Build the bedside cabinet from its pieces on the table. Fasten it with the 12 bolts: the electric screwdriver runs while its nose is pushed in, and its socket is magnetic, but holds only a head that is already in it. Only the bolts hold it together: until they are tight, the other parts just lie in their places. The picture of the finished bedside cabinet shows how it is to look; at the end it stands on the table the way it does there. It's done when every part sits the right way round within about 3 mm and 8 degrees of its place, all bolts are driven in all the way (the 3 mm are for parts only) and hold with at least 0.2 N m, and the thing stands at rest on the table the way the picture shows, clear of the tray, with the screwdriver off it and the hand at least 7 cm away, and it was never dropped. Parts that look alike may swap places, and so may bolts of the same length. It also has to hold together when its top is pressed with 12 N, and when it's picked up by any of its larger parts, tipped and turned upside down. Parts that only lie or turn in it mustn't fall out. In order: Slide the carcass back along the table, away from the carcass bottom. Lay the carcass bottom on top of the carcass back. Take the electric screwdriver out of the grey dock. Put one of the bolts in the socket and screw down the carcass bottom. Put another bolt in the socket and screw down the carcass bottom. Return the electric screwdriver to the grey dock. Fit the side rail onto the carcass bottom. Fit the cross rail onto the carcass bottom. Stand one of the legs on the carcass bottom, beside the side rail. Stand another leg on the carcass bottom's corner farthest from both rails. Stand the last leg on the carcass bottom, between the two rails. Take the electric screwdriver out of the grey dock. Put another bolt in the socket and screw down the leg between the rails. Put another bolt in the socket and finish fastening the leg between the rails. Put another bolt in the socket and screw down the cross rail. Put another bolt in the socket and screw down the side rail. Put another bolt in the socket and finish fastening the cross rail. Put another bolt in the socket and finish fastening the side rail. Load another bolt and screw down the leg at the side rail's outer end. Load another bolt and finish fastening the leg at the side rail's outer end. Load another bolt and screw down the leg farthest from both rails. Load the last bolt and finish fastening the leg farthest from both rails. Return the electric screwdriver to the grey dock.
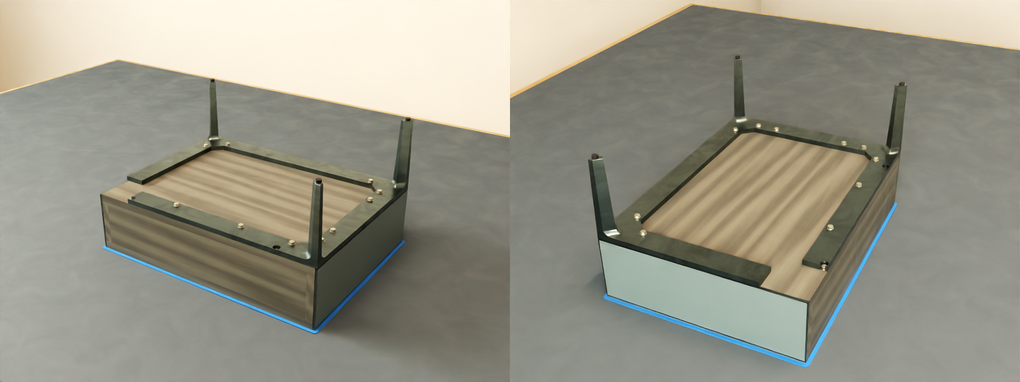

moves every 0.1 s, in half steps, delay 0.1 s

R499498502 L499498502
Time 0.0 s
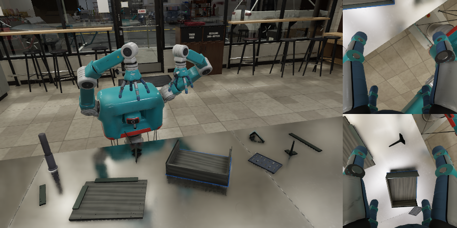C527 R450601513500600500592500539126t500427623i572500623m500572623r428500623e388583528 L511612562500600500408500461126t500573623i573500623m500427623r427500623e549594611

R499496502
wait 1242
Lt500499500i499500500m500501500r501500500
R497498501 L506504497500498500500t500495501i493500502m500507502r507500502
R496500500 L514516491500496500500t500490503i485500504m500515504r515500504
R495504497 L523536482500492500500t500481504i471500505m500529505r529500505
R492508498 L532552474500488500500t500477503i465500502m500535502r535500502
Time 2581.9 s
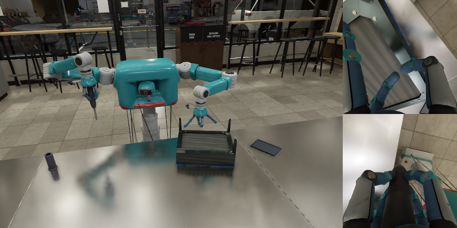C527 R385614538501600502538498592024t500481622i518500622m500519622r481500622e323585569 L538666541500600500483500599007t500510611i592500612m500490611r403500608e588612593

R484466487i466497474m502467477r535497474
R467484472i466497474m502467477r535497474
R448510457i465497474m502467477r535497474
R436528446i465497474m502467477r535497474
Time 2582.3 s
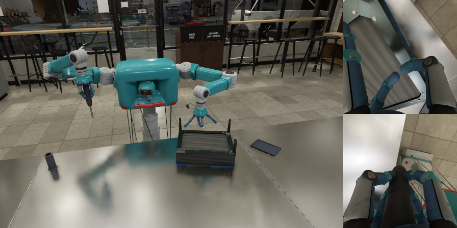C527 R378612532501600502538498592024t500481622i518500622m500519622r481500622e322585571 L538666541500600500483500599007t500510611i592500612m500490611r403500608e588612593

R432530440i465497474m502467477r535497474
R434528441i465497474m502467477r535497474
R435524443i465497474m502467477r535497474
R436522446i465497474m502467477r535497474
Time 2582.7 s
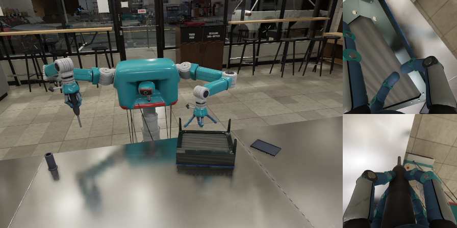C527 R365619520502600502538497592024t500481622i518500622m500519622r481500622e320588572 L538666541500600500483500599007t500510611i592500612m500490611r403500608e588612593

R436524446i466497474m502467477r535497474
R434524445i466497474m502467477r535497474
R434524445i466497474m502467477r535497474e507510486
R432526444i466497474m502467477r535497474
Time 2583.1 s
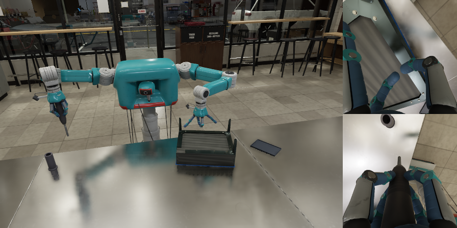C527 R351626507502600502538497592024t500481622i518500622m500519622r481500622e320591571 L538666541500600500483500599007t500510611i592500612m500490611r403500608e588612593

R430526443i466497474m502467477r535497474
R436526446i466497474m502467477r535497474
R444522453i466497474m502467477r535497474
R458514464i466497474m502467477r535497474
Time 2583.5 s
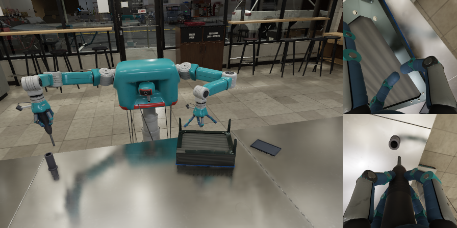C527 R334633494502600502538497592024t500481622i518500622m500519622r481500622e325596563 L538666540500600500483500599007t500510611i592500612m500490611r403500608e588612593

R475506478i466497474m502467477r535497474
R489500492i466497474m502467477r535497474
R496494498i466497474m502467477r535497474
R500492500499500502500i466497474m502467477r535497474
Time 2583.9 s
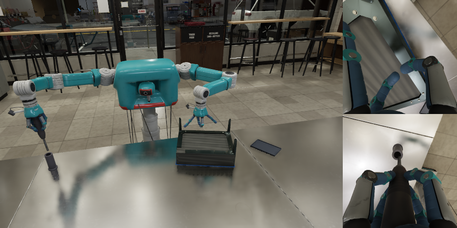C527 R331635490501600502538498592024t500481622i518500622m500519622r481500622e327597561 L538666541500600500483500599007t500510611i592500612m500490611r403500608e588612593

Ri466497474m502467477r535497474
R501494503i466497474m502467477r535497474
Ri466497474m502467477r535497474
Ri466497474m502467477r535497474
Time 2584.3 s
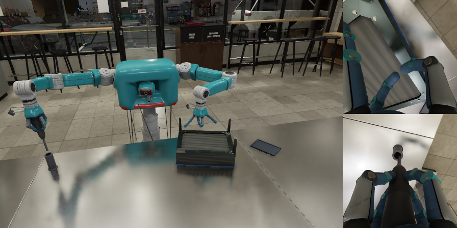C527 R331635490501600502538498592024t500481622i518500622m500519622r481500622e327597561 L538666541500600500483500599007t500510611i592500612m500490611r403500608e588612593

Ri466497474m502467477r535497474
Ri466497474m502467477r535497474
Ri466497474m502467477r535497474
Ri466497474m502467477r535497474
Ri466497474m502467477r535497474
Ri466497474m502467477r535497474
Ri466497474m502467477r535497474
Ri466497474m502467478r535497474
Ri466497474m502467478r535497474
Ri465497474m502467478r535497474
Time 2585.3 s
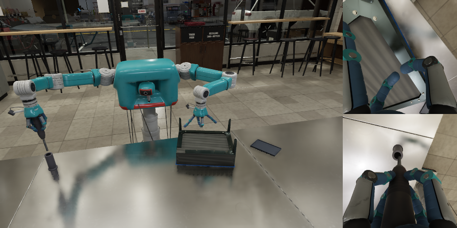C527 R331635490501600502538498592024t500481622i518500622m500519622r481500622e327597561 L538666541500600500483500599007t500510611i592500612m500490611r403500608e588612593

Ri465497474m502467477r535497474
Ri466497474m502467477r535497474
Ri466497474m502467477r535497474
Ri466497474m502467477r535497474
Ri465497474m502467477r535497474
Ri465497474m502467477r535497474
Ri465497474m502467477r535497474
Rt500526484i466497474m502467477r535497474
Ri466497474m502467477r535497474
Ri465497474m502467477r535497474
Ri465497474m502467477r535497474
Ri465497474m502467477r535497474
Ri465497474m502467478r535497474
Ri465497474m502467478r535497474
Ri465497474m502467478r535497474
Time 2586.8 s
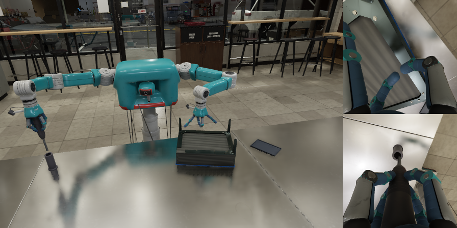C527 R331635490501600502538498592024t500481622i518500622m500519622r481500622e327597561 L538666541500600500483500599007t500510611i592500612m500490611r403500608e588612593

Ri465497474m502467477r535497474
Ri465497474m502467477r535497474
Ri465497474m502467477r535497474
Ri465497474m502467477r535497474
Ri465497474m502467477r535497474
Ri465497474m502467477r535497474
Ri465497474m502467478r535497474
Ri465497474m502467478r535497474
Ri465497474m502467477r535497474
Ri465497474m502467477r535497474
Ri465497474m502467477r535497474
Ri465497474m502467478r535497474
Ri465497474m502467478r535497474
Ri465497474m502467478r535497474
R502496501i465497474m502467477r535497474
R504502497i465497474m502467477r535497474
R505514496498500499500i465497474m502467478r535497474
R505526498i465497474m502467478r535497474
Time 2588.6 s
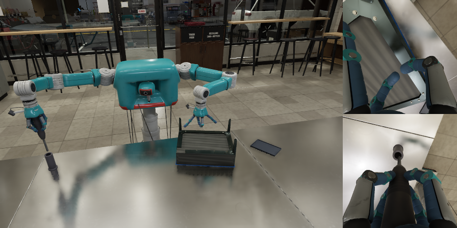C527 R331636490501600502538498592024t500481622i518500622m500519622r481500622e327597560 L538666541500600500483500599007t500510611i592500612m500490611r403500608e588612593

R504536502i465497474m502467478r535497474
R501542503i465497474m502467477r535497474
R499546502i465497474m502467477r535497474
R499546502i465497474m502467478r535497474
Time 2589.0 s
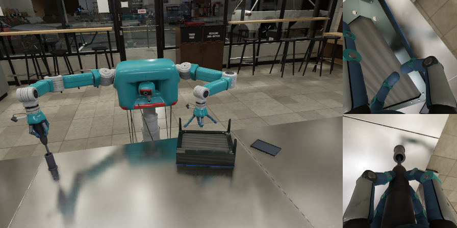C527 R332646489501600501538498592024t500481622i518500622m500519622r481500622e326602561 L538666541500600500483500599007t500510611i592500612m500490611r403500608e588612593

R502542501i465497474m502467478r535497474
R502538501i465497474m502467478r535497474e497510501
R501530503i465497474m502467478r535497474
R501516503i465497474m502467478r535497474
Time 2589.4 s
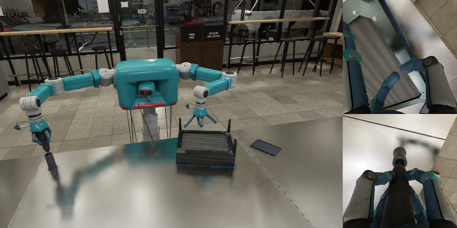C527 R332656489501600501538498592024t500481622i518500622m500519622r481500622e325604561 L538666541500600500483500599007t500510611i592500612m500490611r403500608e588612593

R502506501i465497474m502467477r535497474
Ri465497474m502467477r535497474
Ri465497474m502467478r535497474
Ri465497474m502467478r535497474
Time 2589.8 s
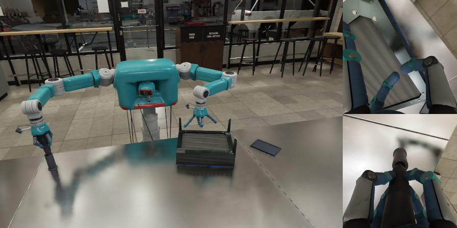C527 R332659489501600501538498592024t500481622i518500622m500519622r481500622e325605561 L538666541500600500483500599007t500510611i592500612m500490611r403500608e588612593

Ri465497474m502467478r535497474
Ri465497474m502467478r535497474
Ri465497474m502467478r535497474
Ri465497474m502467478r535497474
Ri465497474m502467478r535497474
R499498502i465497474m502467478r535497474
R499500502i465497474m502467478r535497474
R499502502i465497474m502467478r535497474
R499502502i466497474m502467477r535497474
R499504502i466497474m502467477r535497474
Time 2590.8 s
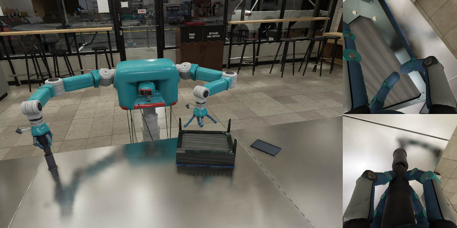C527 R332660489501600501538499592024t500481622i518500622m500519622r481500622e325606561 L538666541500600500483500599007t500510611i592500612m500490611r403500608e588612593

R499508502i466497474m502467478r535497474
R499496502i466497474m502467478r535497474
Ri466497474m502467477r535497474
Ri466496474m502467477r535497474
Ri466496474m502467477r535497474
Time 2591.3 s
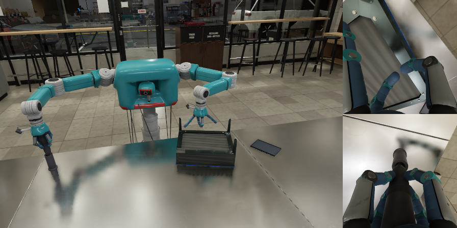C527 R332659489501600501538498592024t500481622i518500622m500519622r481500622e325606561 L538666541500600500483500599007t500510611i592500612m500490611r403500608e588612593

Ri466496474m502467478r535496474
Ri466496474m502467478r535496474
Ri466496474m502467477r535496474
Ri466496474m502467477r535496474
Ri466496474m502467477r535496474
R499498502t500522487i469498479m502471482r531498479
R499498502499500502500t500510495i486498493m501487494r515498493
Rt500499500i501500500m500500501r500500501
Rt500498500i502500500m500502500r499500500
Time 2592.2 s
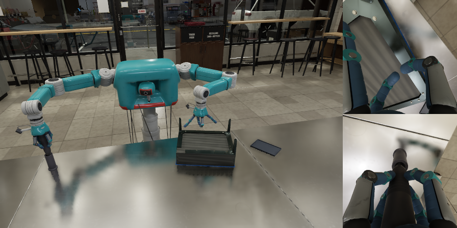C527 R332659489501600501538499592026t500480622i519500622m500520623r480500622e325606562 L538666541500600500483500599007t500510611i592500612m500490611r403500608e588612593

Rt500497500i502500500m500503500r498500500
Rt500497499i503500499m500503499r497500499
Rt500489500i511500500m500511500r489500500
Rt500482500i520500500m500519500r480500500
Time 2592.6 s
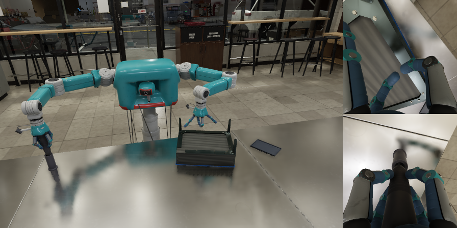C527 R332660489501600501538499592036t500475622i524500622m500524622r476500622e325606562 L538666541500600500483500599007t500510611i592500612m500490611r403500608e588612593

Rt500484501i518500501
Rm500512500r488500500
hold
Rt500498500
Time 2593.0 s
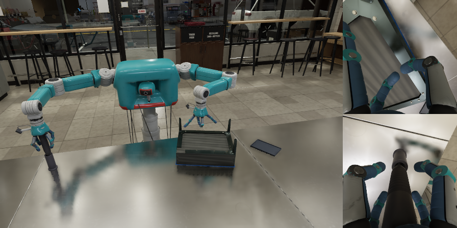C527 R332660489501600501538499592069t500459623i541500623m500541623r458500623e325606562 L538666541500600500483500599007t500510611i592500612m500490611r403500608e588612593

hold
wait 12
R500494500i501500500
R500486500
R499474502t500498500i502500500m500502500r498500500
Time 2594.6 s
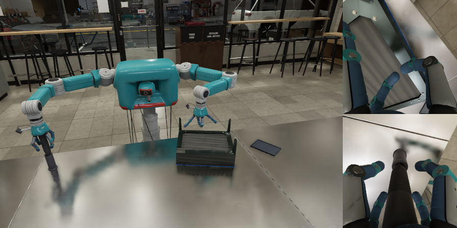C527 R332659489501600501538499592070t500458623i542500623m500541623r458500623e325606562 L538666541500600500483500599007t500510611i592500612m500490611r403500608e588612593

R498454504
R500438504t500497500i503500500m500503500r497500500
R503428504
R501426503t500497500i503500500m500503500r497500500
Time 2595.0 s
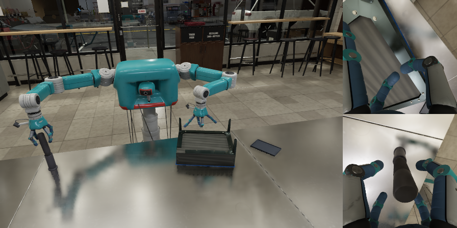C527 R332647489501600501538499592075t500456623i544500623m500544623r456500623e325601561 L538666541500600500483500599007t500510611i592500612m500490611r403500608e588612593

R502428501t500498500
R502438501i502500500m500502500
R500456500
R500474500
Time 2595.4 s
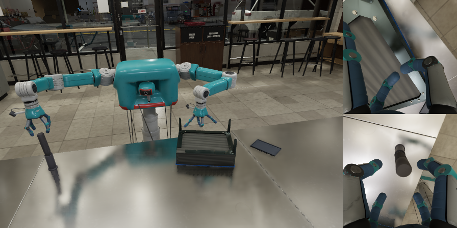C527 R332635489501600501538499592079t500454623i546500623m500546623r454500623e327597560 L538666541500600500483500599007t500510611i592500612m500490611r403500608e588612593

R499486502
hold
hold
hold
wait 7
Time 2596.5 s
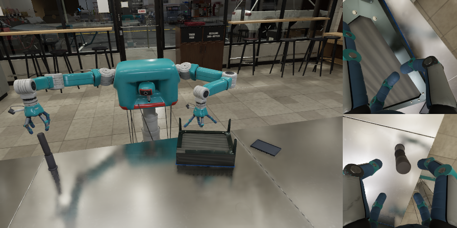C527 R332633489501600501538499592079t500454623i546500623m500546623r454500623e328596560 L538666541500600500483500599007t500510611i592500612m500490611r403500608e588612593

hold
L501492503
L504482502
L505464503
L507442504
L509424505
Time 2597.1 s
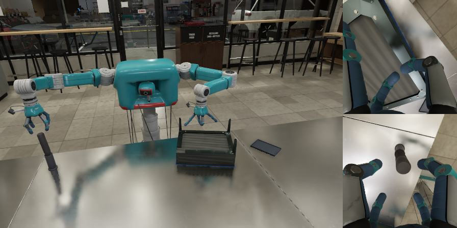C527 R332633489501600501538499592079t500454623i546500623m500546623r454500623e328596560 L539662541500600500483500599007t500510611i592500612m500490611r403500608e589610593

L509414505
L512410504
L513410505
L513416505
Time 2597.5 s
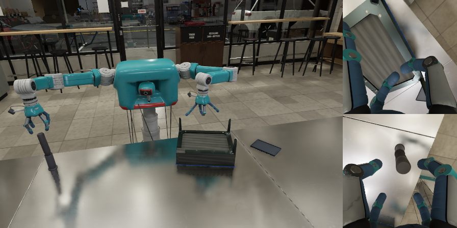C527 R332633489501600501538499592079t500454623i546500623m500546623r454500623e328596560 L541645541500600500483500599007t500510611i592500612m500490611r403500608e589602595

L512424504e498462504
L510438503e497460505
L507456504
L504476502e497482505
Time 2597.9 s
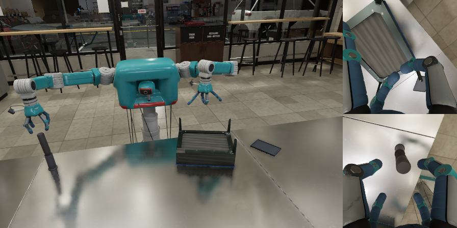C527 R332633489501600501538499592079t500454623i546500623m500546623r454500623e327596560 L544629542500600500483500599007t500510611i592500612m500490611r403500608e589593596

Re500498500 L502486501
Le501496503
L499496502498500499500
hold
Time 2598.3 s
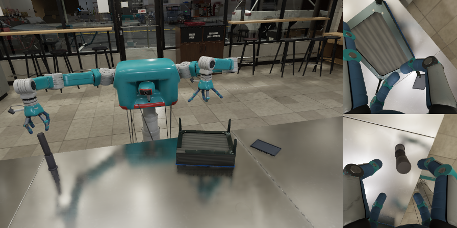C527 R332633489501600501538499592079t500454623i546500623m500546623r454500623e328596560 L544625542500600500483500599007t500510611i592500612m500490611r403500608e589590597

hold
hold
R501496503
hold
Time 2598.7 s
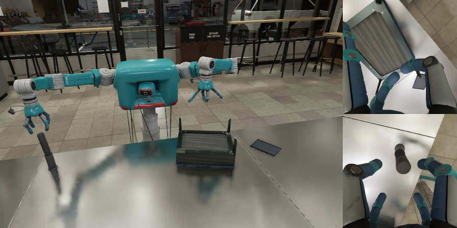C527 R332633489501600501538499592079t500454623i546500623m500546623r454500623e328597560 L544626542500600499483501599007t500510611i592500612m500490611r403500608e588591596

hold
hold
hold
hold
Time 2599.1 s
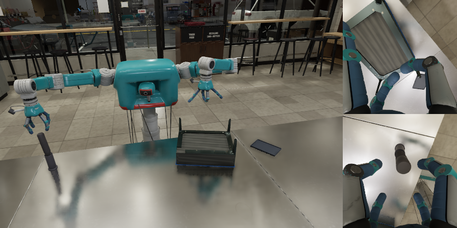C527 R332633489501600501538499592079t500454623i546500623m500546623r454500623e328597560 L544626542500600499483501599007t500510611i592500612m500490611r403500608e588591596

hold
hold
L501496503
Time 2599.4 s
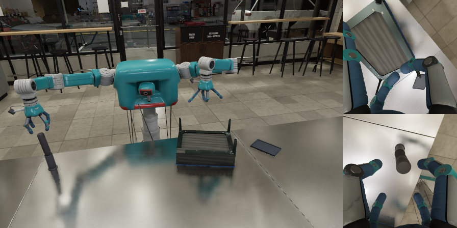C527 R332633489501600501538499592079t500454623i546500623m500546623r454500623e328597560 L544626542500600500483500599007t500510611i592500612m500490611r403500608e588591596

done
